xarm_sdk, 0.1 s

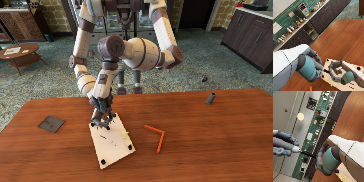R 737 -81 934, 49 84 21, 87 -49 -7, 0, tips 25 50 133, 28 66 135, 9 56 80. L 736 -80 1058, -4 7 -100, -95 31 6, 18, tips 21 -39 152, 35 -79 154, 9 -75 155. Base. Camera 1112 38 1487, -73 3 -68, 5 100 -2
right.set_servo_cartesian([737.1, -80.9, 933.8, -18.9, -77.2, -101.1])
right.set_gripper_position(0)
right.move_thumb(24.8, 50.5, 132.9)
right.move_index(27.6, 66.4, 135.1)
right.move_middle(9.0, 55.6, 80.3)
left.set_servo_cartesian([736.0, -79.6, 1058.0, 176.3, 3.1, -108.4])
left.set_gripper_position(129)
left.move_thumb(20.5, -38.5, 152.3)
left.move_index(35.2, -79.4, 154.2)
left.move_middle(8.5, -74.6, 154.8)
base.move(0.0, 0.0, 0.0)

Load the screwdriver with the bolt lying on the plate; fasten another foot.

right.set_servo_cartesian([736.9, -80.4, 934.2, -19.0, -77.2, -101.0])
right.move_thumb(25.8, 58.5, 128.9)
right.move_index(28.6, 60.1, 131.4)
right.move_middle(9.0, 55.6, 80.5)
left.set_servo_cartesian([735.9, -79.5, 1060.1, 176.2, 3.6, -105.9])
left.set_gripper_position(25)
left.move_thumb(27.3, -69.5, 139.3)
left.move_index(30.3, -57.3, 146.0)
left.move_middle(8.3, -66.3, 151.2)
base.move(-0.1, 0.0, 0.0)
